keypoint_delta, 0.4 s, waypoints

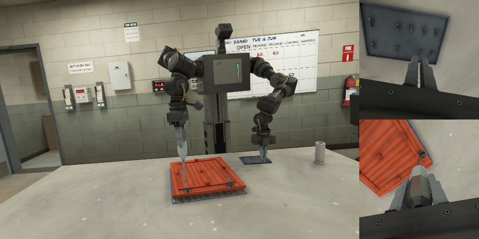R -9 187 629, 1 100 0, -27 0 -96, 34. L 427 389 879, 0 100 0, 99 0 -12, 6. Base. Camera 428, -1 16 99, 100 9 0

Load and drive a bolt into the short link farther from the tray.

R500514499497499490503499509 L501522502503501498494501499 B500500500
